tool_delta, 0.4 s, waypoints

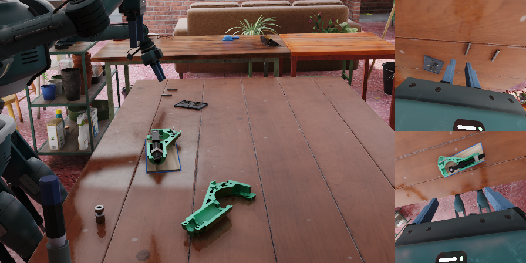R -179 243 1465, 0 100 0, -4 0 -100, 110. L -162 506 2077, 39 91 -10, 22 1 97, 24. Base. Camera 591, -1 34 94, 100 2 0

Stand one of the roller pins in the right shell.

R500500500 L509515510500498503500 B500500500
